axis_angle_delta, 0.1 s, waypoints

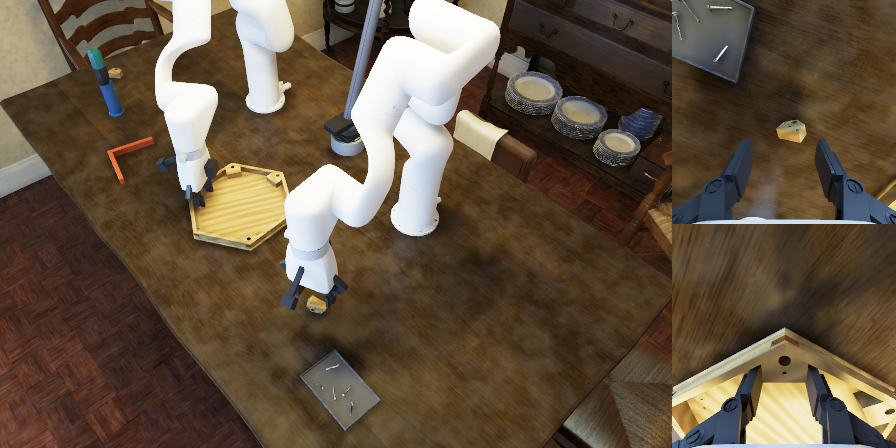R 443 -89 33, 0 -1 -100, -82 -57 0, 47. L 445 385 101, 1 7 -100, 36 -93 -6, 66. Camera 828 887 1084, -42 -48 -77, -75 66 0

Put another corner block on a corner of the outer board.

right position: -0.1 0.0 0.0; rotation: 0.76 -0.14 -0.64 0.6; gripper: 4.7
left position: -0.6 -0.4 -0.4; rotation: 0.29 0.05 -0.96 17.6
